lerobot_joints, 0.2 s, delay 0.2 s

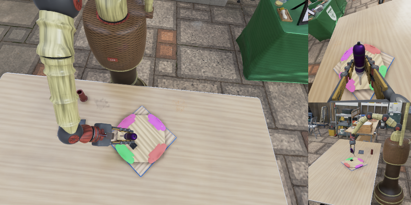R joints 2 57 19 70 49 62 56, 663 164 179, -20 68 -71, 97 3 -24, 34. Torso joints 392. Base. Camera 858 241 959, -45 4 -89, -7 99 8
{"j1.pos": 2.1, "j2.pos": 57.0, "j3.pos": 18.7, "j4.pos": 70.3, "j5.pos": 49.3, "j6.pos": 62.1, "j7.pos": 56.2, "grip.pos": 25, "t1.pos": 392.4, "forward.pos": 0.0, "left.pos": 0.0, "turn_left.pos": 0.0}

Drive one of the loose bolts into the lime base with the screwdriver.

{"j1.pos": -2.4, "j2.pos": 58.5, "j3.pos": 21.4, "j4.pos": 68.7, "j5.pos": 65.8, "j6.pos": 65.6, "j7.pos": 42.7, "grip.pos": 16, "t1.pos": 392.5, "forward.pos": 0.0, "left.pos": 0.0, "turn_left.pos": 0.0}
